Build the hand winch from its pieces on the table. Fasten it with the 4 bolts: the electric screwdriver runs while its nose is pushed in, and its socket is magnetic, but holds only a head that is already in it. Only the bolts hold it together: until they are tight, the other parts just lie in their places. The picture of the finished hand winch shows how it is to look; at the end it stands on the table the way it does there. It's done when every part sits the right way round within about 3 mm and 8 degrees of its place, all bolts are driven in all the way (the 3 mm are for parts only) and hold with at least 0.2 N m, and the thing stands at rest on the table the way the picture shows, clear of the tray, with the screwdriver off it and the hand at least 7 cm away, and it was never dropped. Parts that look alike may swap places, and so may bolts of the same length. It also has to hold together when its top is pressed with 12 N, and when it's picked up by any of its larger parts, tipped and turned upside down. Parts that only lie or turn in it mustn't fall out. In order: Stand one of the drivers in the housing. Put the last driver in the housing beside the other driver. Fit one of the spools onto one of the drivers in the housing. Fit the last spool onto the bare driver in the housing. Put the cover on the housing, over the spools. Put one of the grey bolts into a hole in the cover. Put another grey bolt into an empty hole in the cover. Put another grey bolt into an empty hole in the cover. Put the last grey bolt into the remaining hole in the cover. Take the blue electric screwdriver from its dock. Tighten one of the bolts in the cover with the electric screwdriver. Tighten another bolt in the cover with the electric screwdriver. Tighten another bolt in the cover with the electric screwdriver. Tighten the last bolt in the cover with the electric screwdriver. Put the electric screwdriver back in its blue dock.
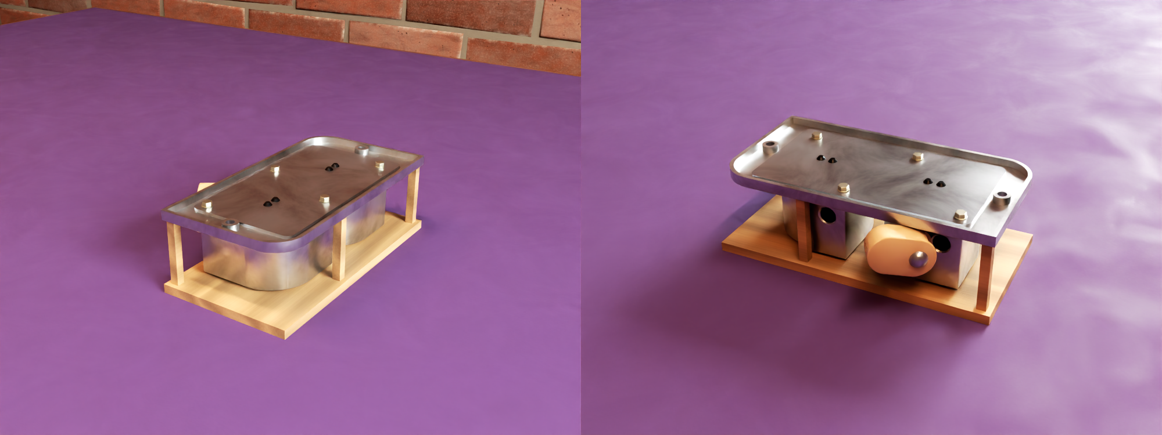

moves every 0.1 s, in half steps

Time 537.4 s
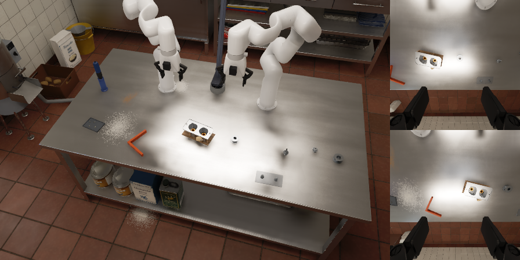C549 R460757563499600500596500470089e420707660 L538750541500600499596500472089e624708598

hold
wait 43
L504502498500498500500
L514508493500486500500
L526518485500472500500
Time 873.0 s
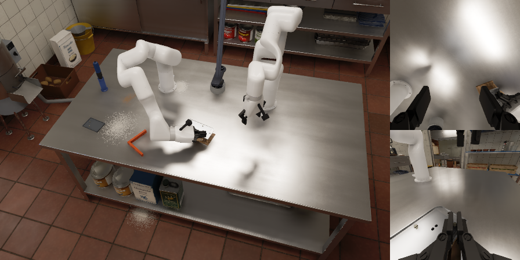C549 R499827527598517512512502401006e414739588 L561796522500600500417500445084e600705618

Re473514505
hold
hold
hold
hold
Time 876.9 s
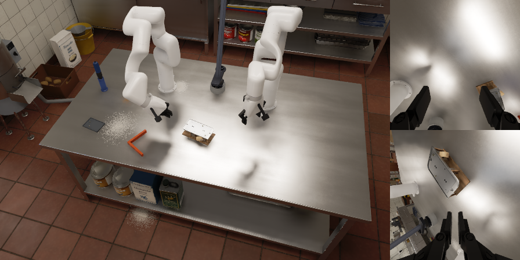C549 R450809551564575512425566492011e434705630 L561796522499600500417500445084e600705618

R421498518538548530500
R422498515533548530500
R416498516533552530500
R418498515531552529500
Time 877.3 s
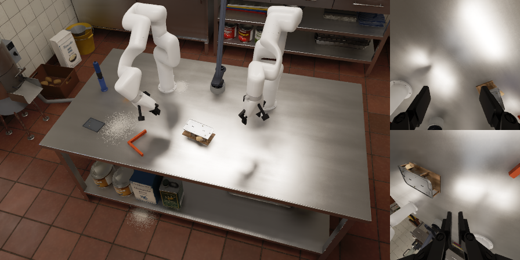C549 R433809554551585512418544537011e435704634 L561796522499600500417500445084e600705618

R416500516530554527500
R418502515527556527500
R419504512525556527500
R421506512524556526500
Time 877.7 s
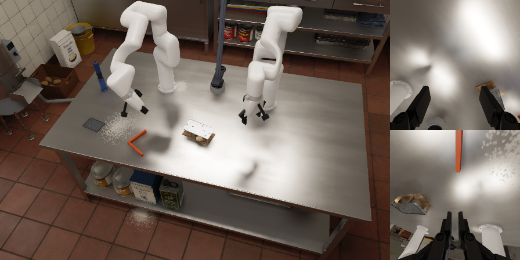C549 R415809558539592511436518575011e435704635 L561796522499600500417500445084e600705618

R419508512522558525500
R419508512519560524500
R417506509517562525500
R419506508516562523500
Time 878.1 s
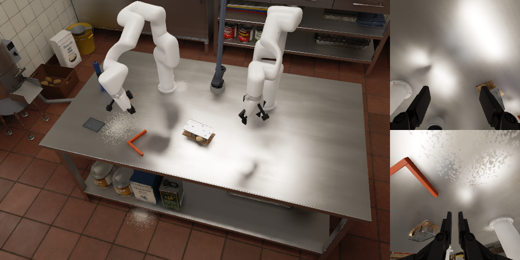C549 R396811560527596511475496597011e432705634 L561796522499600500417500445084e600705618

R418506506515562521500
R413506506513564520500
R415510505513564520500
R416512503512562519500
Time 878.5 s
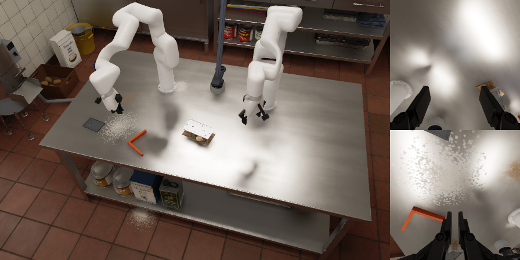C549 R378812561517598510523486596011e427706631 L561796522500600500417500445084e600705618

R415514501509564518500
R416514503506566517500
R421516500506566517500
R419518496506566517500
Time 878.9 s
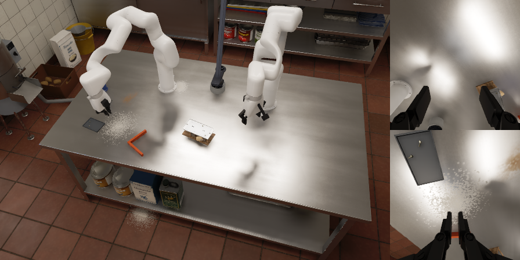C549 R359815562510599510568486572011e420709626 L561796522500600500417500445084e600705618

R424520492506564515500
R420524489505566513500e457526473
R420526489504566512500
R424528487504564512500
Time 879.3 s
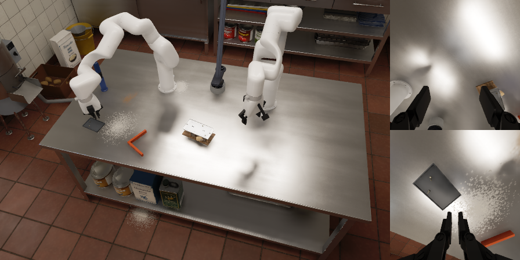C549 R342821560505599510595492530011e410715620 L561795522500600500417500445084e600705618

R427530481502564513500
R436536481501558511500
R446536483502548508500
R465532484501534506500
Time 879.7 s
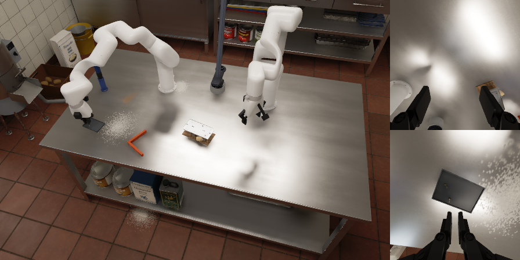C549 R328828556503599510599499487011e402724612 L561796522500600500417500445084e600705618

R476530488500524504500
R485524492499514503500
hold
hold
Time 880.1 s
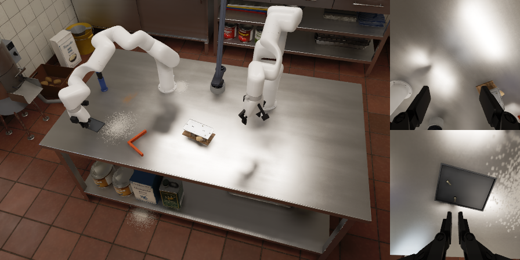C549 R325833554502599510597500476011e400728609 L561796522500600500417500445084e600705618

hold
hold
hold
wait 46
R499500503
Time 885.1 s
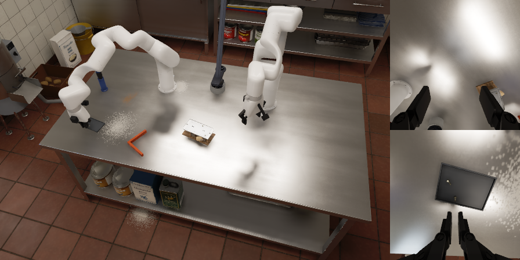C549 R325832554502599510597501476011e400728609 L561796522500600500417500445084e600705618

R503500510500502500500
R505500518
R504504525501502502500
R506508529
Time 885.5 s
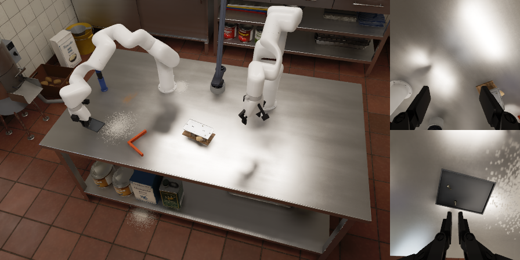C549 R325833558501599510597501475011e401726610 L561796522499600500417500445084e600705618

R508510529
R507510528501502502500
R507516523501502502500
R507516514
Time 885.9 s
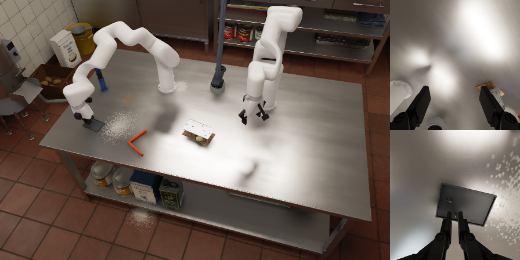C549 R327835564501599511596502474011e402724612 L561796522499600500417500445084e600705618

R504514507
R502512504
R501508502
R500502500
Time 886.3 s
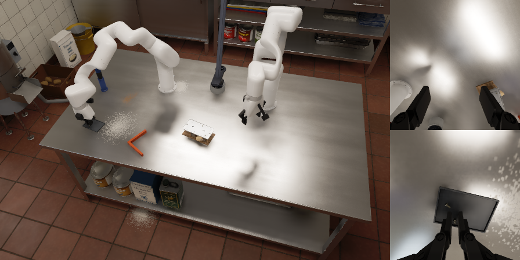C549 R327838565500599511596502474011e402724612 L561796522500600500417500445084e600705618

hold
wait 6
R500502500
R498504501
R498506501
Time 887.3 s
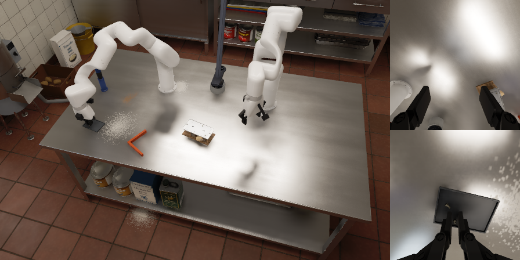C549 R327838565500599511596502474011e402724612 L561796522500600500417500445084e600705618

R498504501
R500506500
R502508499
R503510501
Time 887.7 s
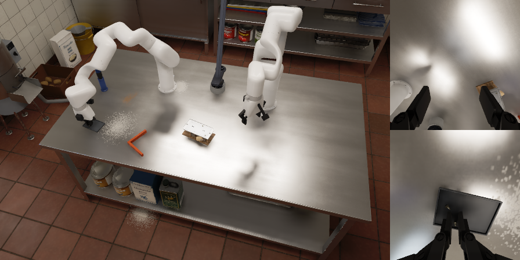C549 R327840565500599511596502474011e402725611 L561796522500600500417500445084e600705618

R500506500
R500506500
R500506500
hold
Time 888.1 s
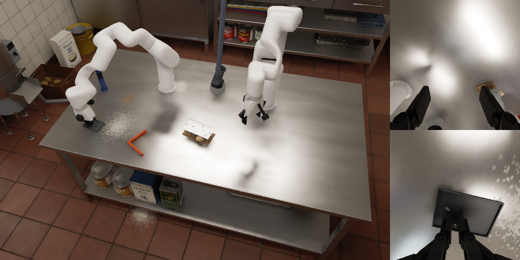C549 R327840565500599510596502474011e401725611 L561796522500600500417500445084e600705618

hold
R500500500
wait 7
R501502502
hold
hold
R500502500500500500489
hold
hold
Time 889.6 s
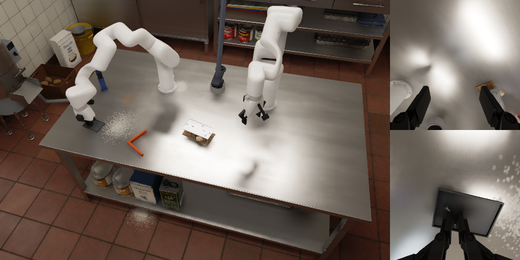C549 R327840565500599510596502474010e401725611 L561796522500600500417500445084e600705618

hold
hold
hold
hold
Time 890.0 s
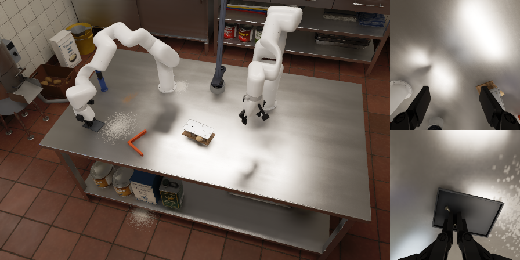C549 R327840565500599510596503474006e401725611 L561796522500600500417500445084e600705618

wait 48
R501496502
R501488502
R504474503499494498500
R509464504499486494500
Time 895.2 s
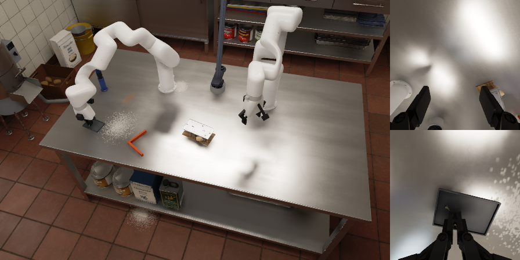C549 R328838565501599510597502476006e402724612 L561796522500600500417500445084e600705618

R518456509499474489500
R528450510497464486500
R536440513495454482500
R544438516495446478500
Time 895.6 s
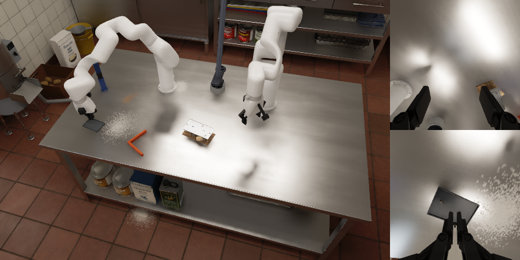C549 R333827567507599509600492501006e406718618 L561796522499600500417500445084e600705618

R550438515494442476500
R558438513492438475500
R562440511489436474500
R565446509486438473500
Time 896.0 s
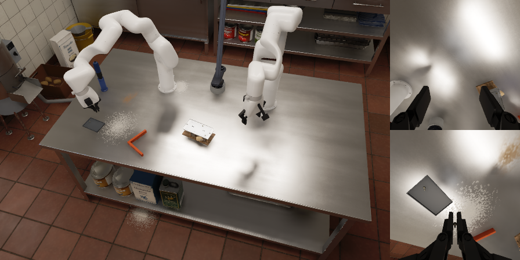C549 R345814570520598509587478545006e411713624 L561796522499600500417500445084e600705618

R570448509484438472500
R573452506482440473500
R576456504480440474500
R577462501478440475500
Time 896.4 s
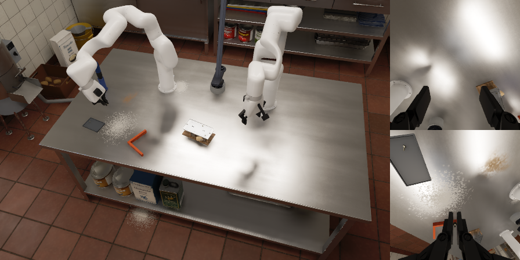C549 R361804571533594509553474581006e418709630 L561796522499600500417500445084e600705618

R577466501477442473500
R577468501476444474500
R578468498471444474500
R578470494471444474500
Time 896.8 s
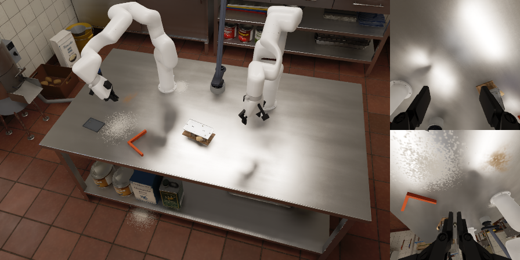C549 R377797571546589509510486598006e424706633 L561796522500600500417500445084e600705618

R581474492468444473500
R585476490467446474500
R582480489465450475500
R585480486462450474500
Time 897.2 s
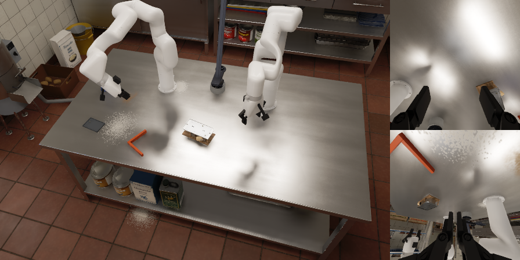C549 R396791570558581509469512594006e429705636 L561796522500600500417500445084e600705618

R582484485460452475500
R579488484459454476500
R583490482459454476500
R586492483456454475500
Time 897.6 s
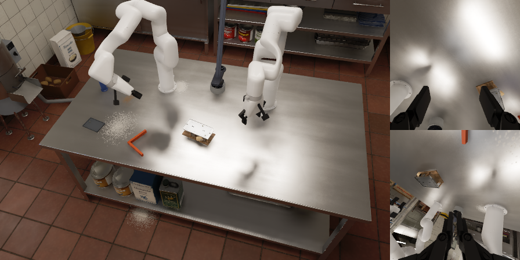C549 R414788566568573508444545569006e433704637 L561796522500600500417500445084e600705618

R586494483454456476500
R585496481452460477500
R586498479450460476500
R581504479451462475500
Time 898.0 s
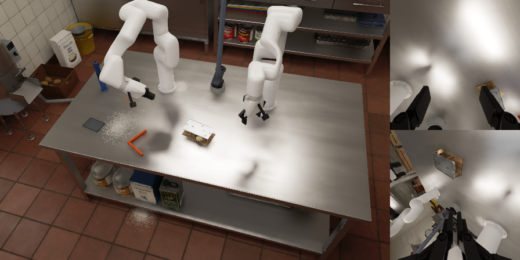C549 R432787562577563508438573528006e436704638 L561796522500600500417500445084e600705618

R582510476450464476500
R581514474448466477500
R578516473446468478500
R574516473443470477500
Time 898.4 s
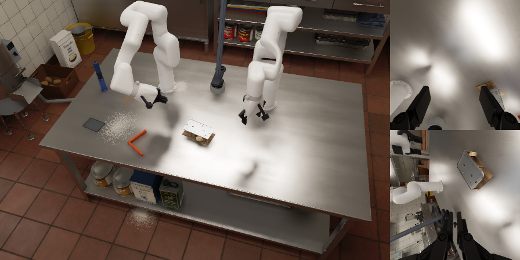C549 R449790557585552508450585481006e435704635 L561796522500600500417500445084e600705618

R575522471443472477500
R567526468444476479500
R569532467442476478500
R567538464440478479500
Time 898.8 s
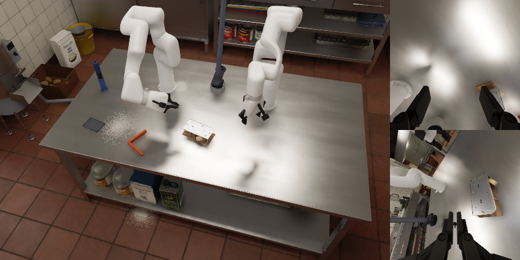C549 R465795550591540507472574438006e431706628 L561795522500600500417500445084e600705618

R562544464440478479500e458524445
R555546463438480480500
R545552461437484478500
R541556461440486479500
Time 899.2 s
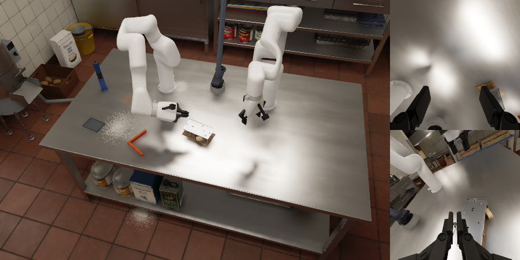C549 R477805542596528506494540409006e422713614 L561795522500600500417500445084e600705618

R532558466449490484500
R527556470454492485500
R518550477465496489500
R513546486476496492500
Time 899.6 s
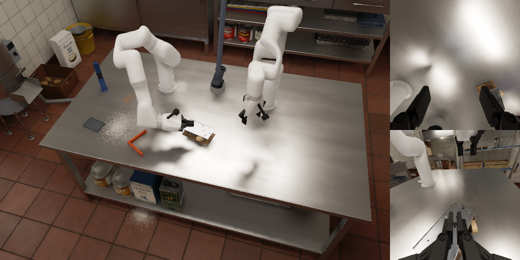C549 R483817536598518505504508400006e414724602 L561796522500600500417500445084e600705618

R508534494487498497500
R501524497494500501500
R500512500
hold
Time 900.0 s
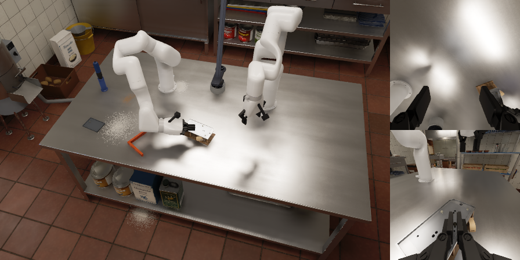C549 R484822535598517505505501400006e412729598 L561796522500600500417500445084e600705618

R500500500
hold
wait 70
R500502500
R501504502
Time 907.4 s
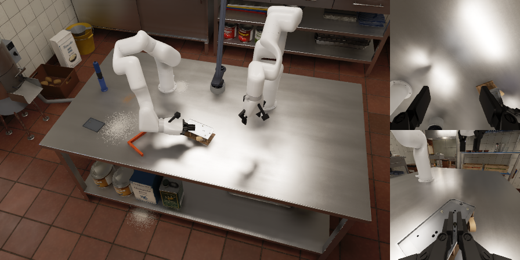C549 R484823535598517505505501400006e412728598 L561796522500600500417500445084e600705618

R499506503
R499508503
R498508501
R500508500
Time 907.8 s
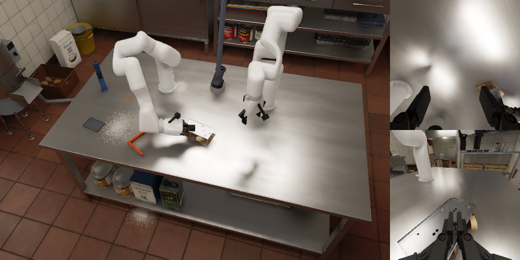C549 R484824536598517505505501400006e412729598 L561796522500600500417500445084e600705618

R500508500
R501508502
R500506500
R500504500
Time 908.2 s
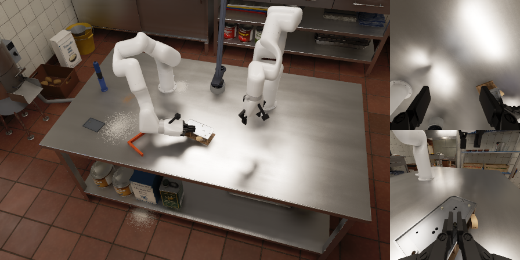C549 R484826536598517505505501400006e411730597 L561796522500600500417500445084e600705618

R500504500
R500506500
R500500500
hold
